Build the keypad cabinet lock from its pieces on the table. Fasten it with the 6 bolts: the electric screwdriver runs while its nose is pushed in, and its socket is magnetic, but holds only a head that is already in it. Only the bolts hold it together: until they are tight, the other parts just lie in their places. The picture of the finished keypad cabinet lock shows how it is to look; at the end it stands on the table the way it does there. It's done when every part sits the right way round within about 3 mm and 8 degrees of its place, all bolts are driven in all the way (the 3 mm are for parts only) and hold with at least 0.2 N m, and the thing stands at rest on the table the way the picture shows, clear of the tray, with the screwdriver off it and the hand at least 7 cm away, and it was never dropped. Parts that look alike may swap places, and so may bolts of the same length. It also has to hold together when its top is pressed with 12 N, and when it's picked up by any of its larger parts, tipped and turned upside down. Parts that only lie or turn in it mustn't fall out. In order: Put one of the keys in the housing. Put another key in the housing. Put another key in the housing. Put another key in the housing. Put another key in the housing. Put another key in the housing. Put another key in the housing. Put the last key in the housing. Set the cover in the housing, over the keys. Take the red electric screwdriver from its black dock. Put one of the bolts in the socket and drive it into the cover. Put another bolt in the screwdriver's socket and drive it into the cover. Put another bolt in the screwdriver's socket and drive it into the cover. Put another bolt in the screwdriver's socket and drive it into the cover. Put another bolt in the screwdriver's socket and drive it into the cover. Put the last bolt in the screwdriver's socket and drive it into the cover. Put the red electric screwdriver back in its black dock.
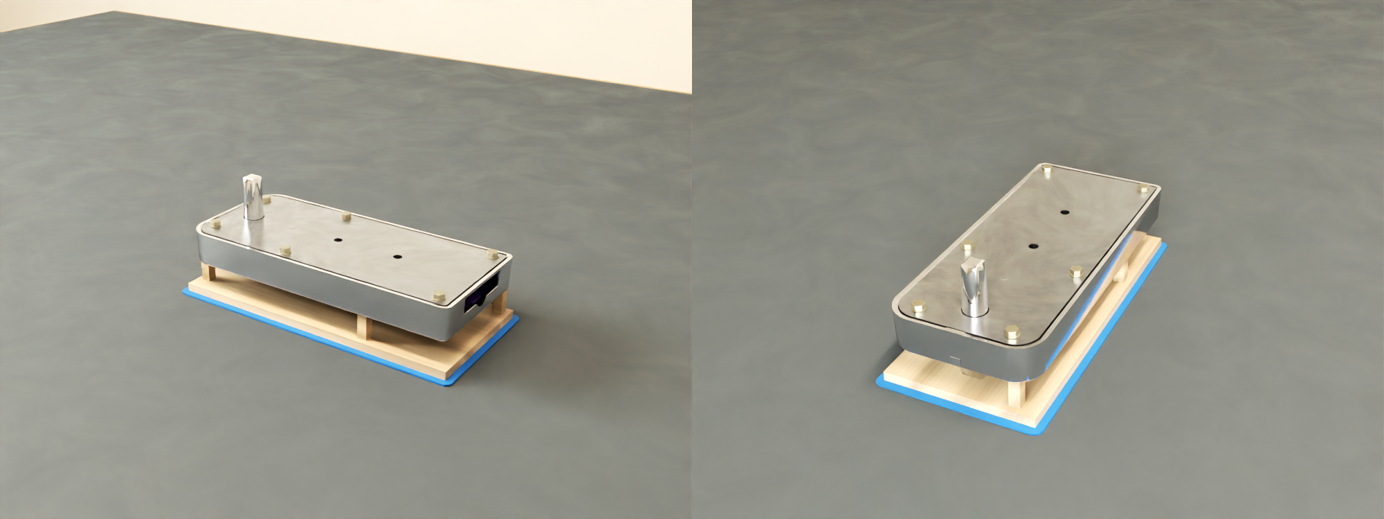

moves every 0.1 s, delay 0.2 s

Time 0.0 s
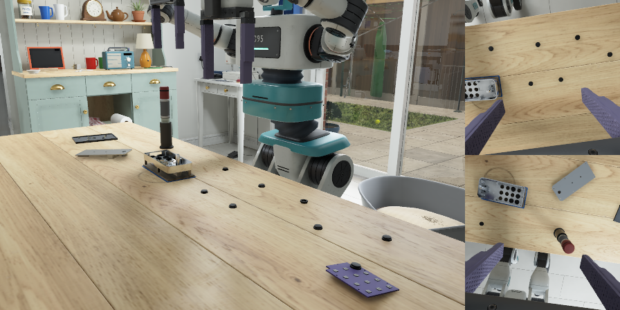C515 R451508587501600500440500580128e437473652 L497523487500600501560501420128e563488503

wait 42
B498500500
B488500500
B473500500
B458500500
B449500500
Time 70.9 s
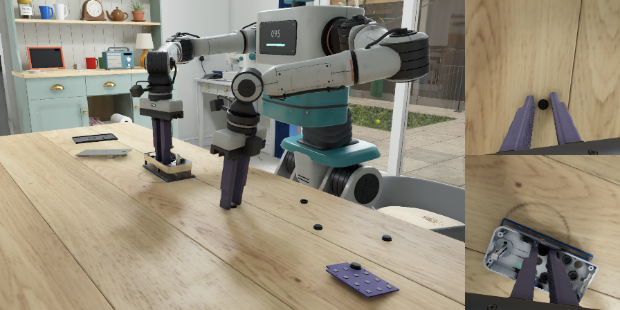C515 R453583533500600499426501567017e458508608 L499589471487599511562500579019e582509458

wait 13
R500501500
R500501500499500501515 L500501501500500500494
R500501499499500501505
hold
L500501500500500500504
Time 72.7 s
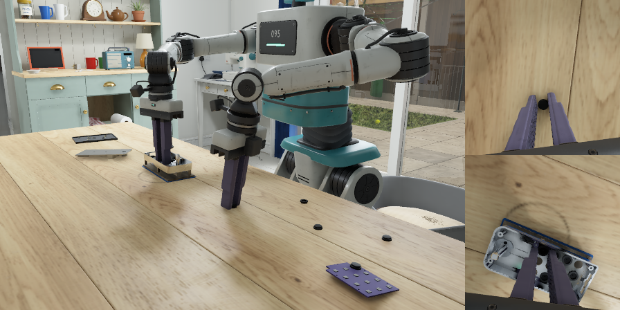C515 R453583533500600498426501567017e457508609 L499589471487599510562500579019e582509458

L500501500500500500504
hold
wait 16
R499494501500500500500 L500495501502500500500
R500483501499500499503 L500485502505500502500
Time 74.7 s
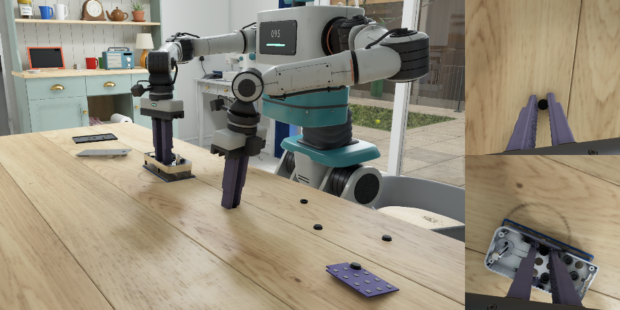C515 R453583533500600498426501567022e458508609 L499589471486599510562500579017e582509458

R502476499496503495500 L498475504509500504500
R504476498493505490500 L497471507512499505500
R505477499491506488500 L496470509514499506500
R506477499490507487500 L496469511515499507500
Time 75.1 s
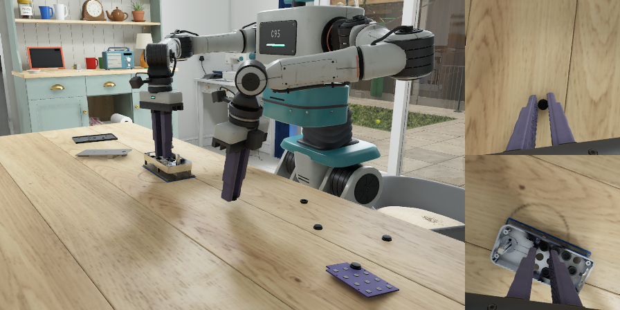C515 R454576533505600494428508569024e455506613 L499582473483596520562495578017e586507458

R508477499490507486500 L497469513515499507500
R508477500490507486500 L496470513515499506500
R508477500490507487500 L496471514515500506500
R508477500490507487500 L496471516515500507500
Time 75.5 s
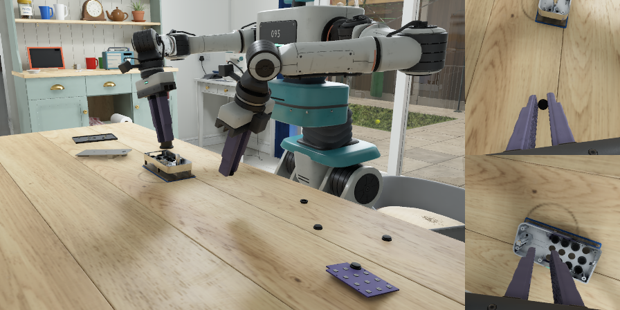C515 R456565533523595478439532573025e452507623 L498568478472587540561484577017e591506458

R509477500490507487500 L496471516514499507500
R510477501490507486500 L496471516514499506500
R509477501490507486500 L495471518515499506500
R509477501490507487500 L495472518515499507500
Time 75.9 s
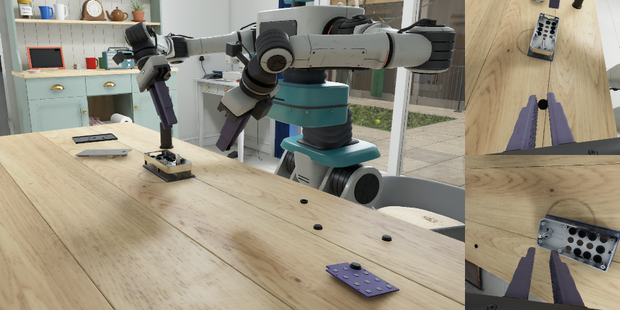C515 R460555533538584461456554572025e450511633 L496555484463573558563474573017e594505459

R510476500490507487500 L495473518515500507500
R511476500490507487500 L495473518515500506500
R510477500490507486500 L494473519515499506500
R510477500490506486500 L494472520515499507500
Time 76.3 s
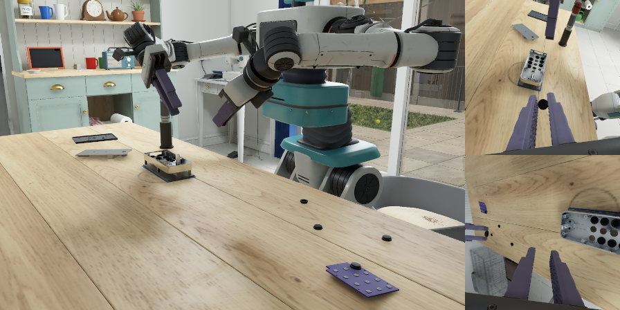C515 R464544533548568444477571566025e451516643 L493542492456554572566464567017e596506459

R511476500489506487500 L494473521515499507500
R511476499489507487500 L495474520514500507500
R511477499490507487500 L494475521514500507500e501499500
R512477498490507487500 L493476522515499506500
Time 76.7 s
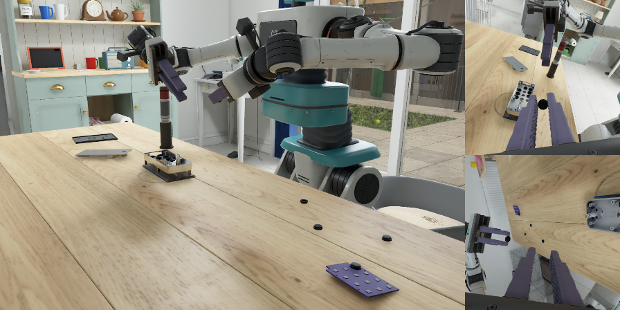C515 R469533533553547430499583555025e453522651 L490530501451532581569457559017e597507460

R513477497490507486500 L492477523515499506500
R513477495490507486500 L492479523515499507500
R513479492489506487500 L492481524515499507500
R513482488489506487500 L491484524514499506500
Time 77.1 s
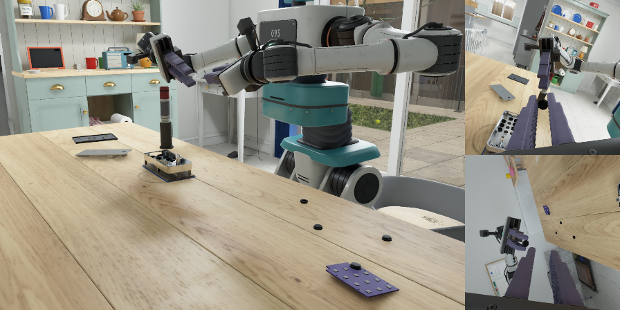C515 R474523532552525418522588542025e456529658 L487519511448509585573452549017e596508460

R511487486491506488500e506515499 L491489521512499505500
R509492485493505491500 L493494517508500504500
R505496489496503495500 L495498511504500502500
R502499495498501498500
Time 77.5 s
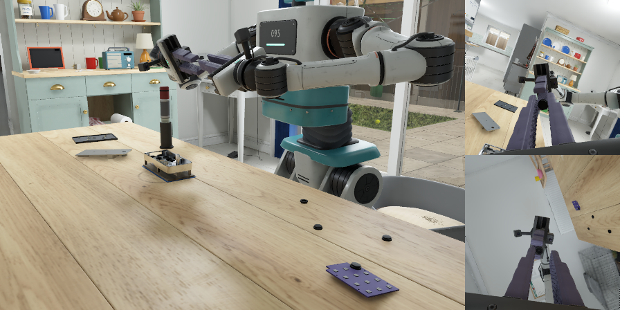C515 R479516527547504412542587526025e459535657 L483513521447488584576450541017e593513459

hold
R500500500
hold
L500500500
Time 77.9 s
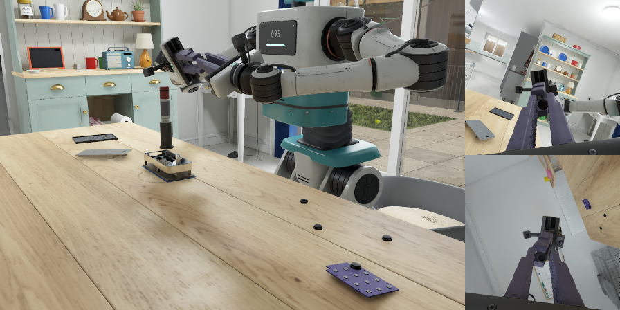C515 R480515525545500411545586523025e459537656 L482513523447485584577450540017e592514459

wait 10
R501500498
R503500494
R503501493
R503501494
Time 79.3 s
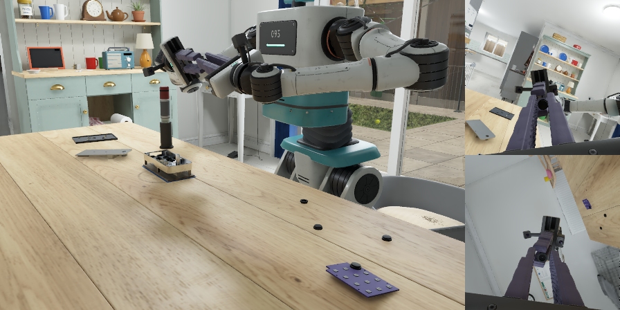C515 R481515524545500411545586523025e459537655 L482513523447485584577450540017e592514459

R502500496
hold
hold
R500500500500500500488
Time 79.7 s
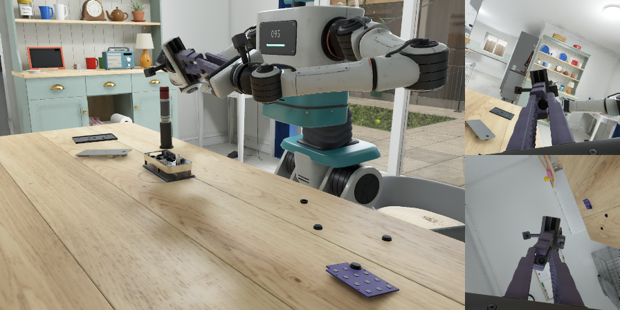C515 R482516522545500411545586523025e459537654 L482513523447485584577450540017e592514459

hold
hold
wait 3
R500500500500500500495
hold
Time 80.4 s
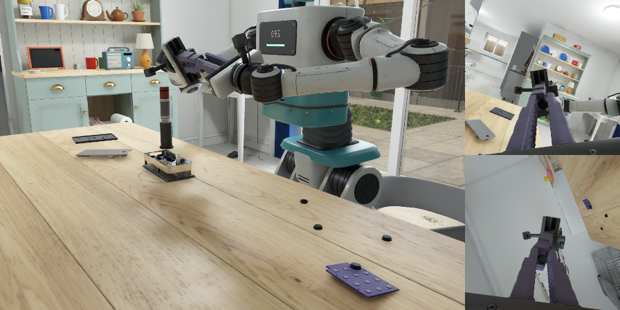C515 R482516522545500411545586523016e459537654 L482513523447485584577450540017e592514459

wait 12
L500500500500500500514
L500500500500500500509
hold
hold
hold
hold
hold
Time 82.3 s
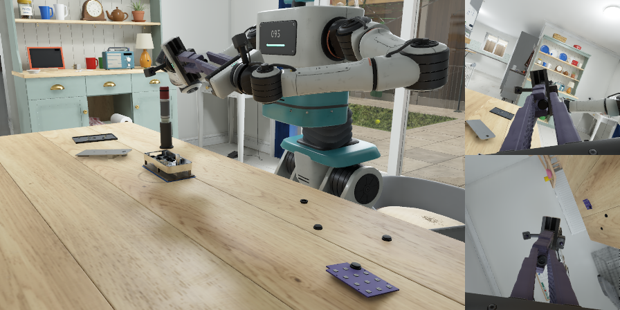C515 R482516522545500411545586523016e459537654 L482513523447485584577450540026e592514459

R498501504502500501500 L504502495498500499500
R494503512505499503500 L510506486495500497500
R491507516508498506500 L515510480491500494500
R490513515511497509500 L518514479488499491500
R490518513512497510500 L520518480486499490500
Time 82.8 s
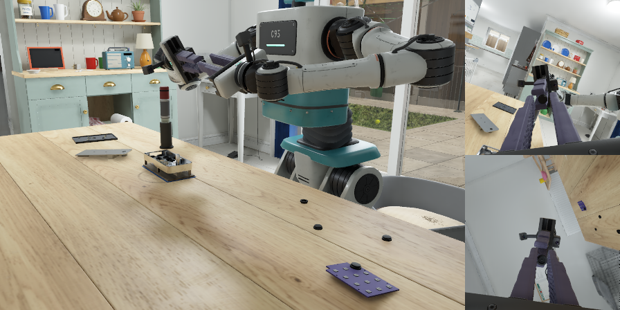C515 R479517526546508412541587529016e457532657 L486515517447494584574450544026e597510460

R490520510513497509500 L522520481486500491500
R489522508513497509500 L522521482486500491500
R490523506513497510500 L522522482485500490500
R491523505513497510500 L522522482485500490500
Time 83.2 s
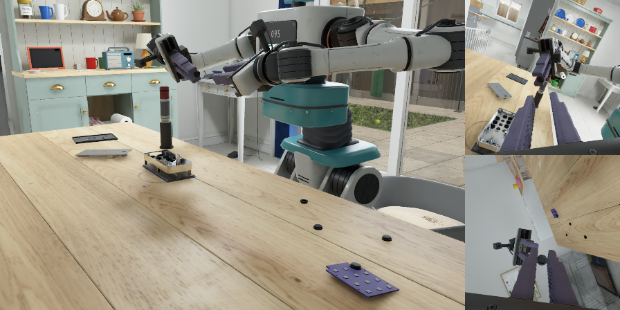C515 R475526531547531418526584547016e454524658 L496524509446520582566450556026e606504462

R491523504513497510500 L522522483486500490500
R491524503513497510500 L522523483486500490500
R491524503513497510500 L522523483485500490500
R492523503513497510500 L522524484485500490500
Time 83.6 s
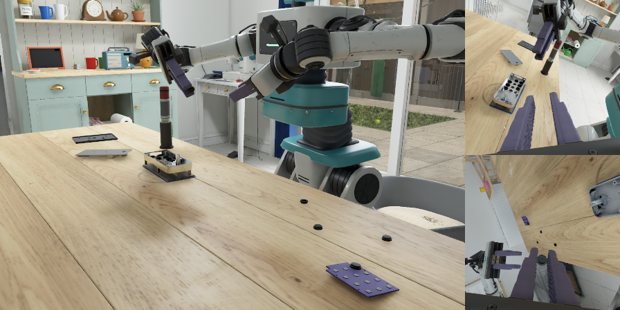C515 R471536533545554428511576564016e452517653 L506534501451545575558454567026e613500464

R492523502513498510500 L522524484486500490500
R492524502513498509500 L522525484486500490500
R492523502513497509500 L522525484485500490500
R493522502512497510500e498485480 L522525485485499490500
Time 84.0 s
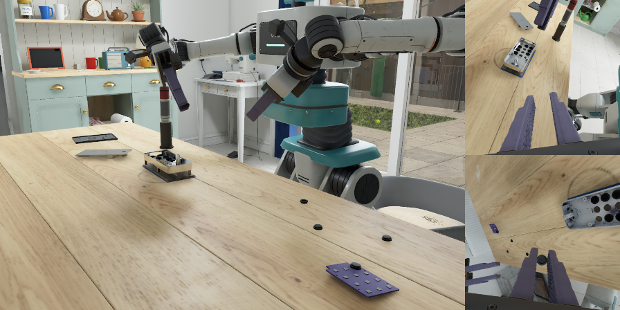C515 R467547534538573443497563578016e450512646 L516545494460567562551461576026e617498466

R493523503512497510500 L521526485486499491500
R493523503513497510500 L521526485486500491500e505501503
R493524502513497510500 L521526485486500490500
R494523502512497510500 L521526485485500490500
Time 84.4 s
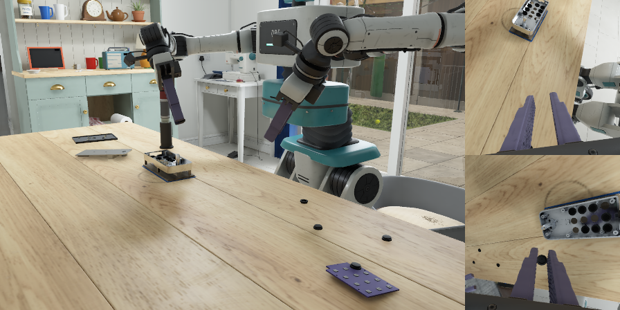C515 R464558535529587460485545588016e450507636 L525557487470584545546472584026e620497468

R494522502512497510500 L521527486485499490500
R494522502513498510500 L519528487486499490500
R494522502513498510500 L517528487486500490500
R495521502512497510500 L516529488486500490500
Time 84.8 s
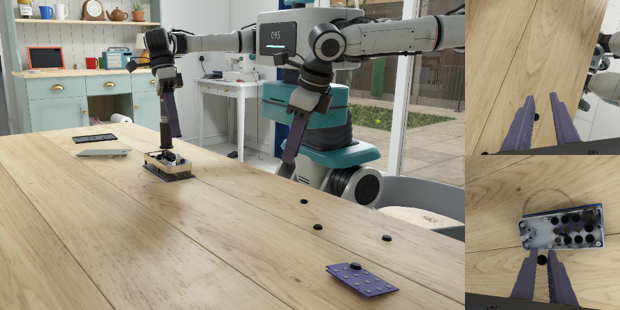C515 R461568536516596479476525594016e451504625 L535569481484596524541484590026e620497468

R496522503512497510500 L514530490486499490500
R497520503510498508500 L510527493488499492500
R498517502507498505500 L505521497491500495500
R499511501 L502513499495500497500
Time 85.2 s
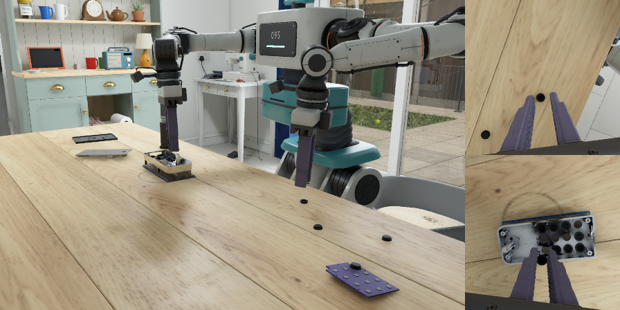C515 R459577537503600497470504595016e455503614 L541582477498600505539497592026e615500465

R500505500501500501500 L500505500
hold
hold
hold
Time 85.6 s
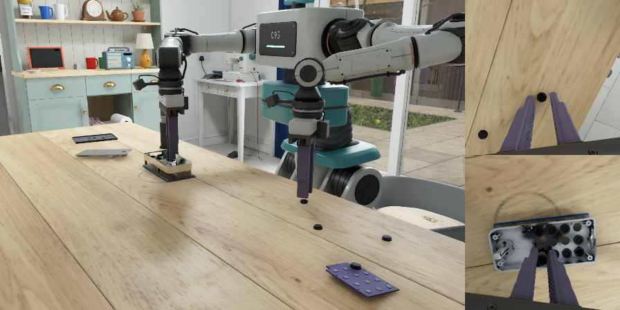C515 R459580537500600500469500595016e456504611 L541585476501600500539500592026e613502464

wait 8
R500501500 L500502500
R499505500 L500506499
R499508500 L500509499
R499508500 L500508500
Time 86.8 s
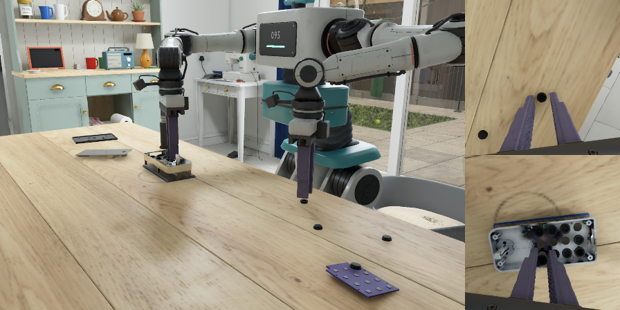C515 R459581537500600500469500595016e456505611 L541586476501600500539499592026e613502464

R499505500 L500506500
R500502500
R500502500
hold
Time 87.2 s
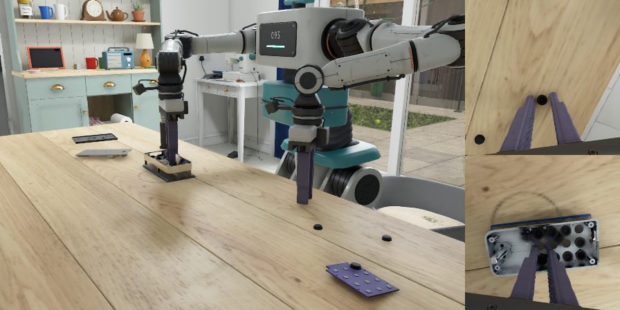C515 R459583537500600500469500595016e456506611 L541589476501600500539499592026e612503464

L500500500500500500492
hold
hold
hold
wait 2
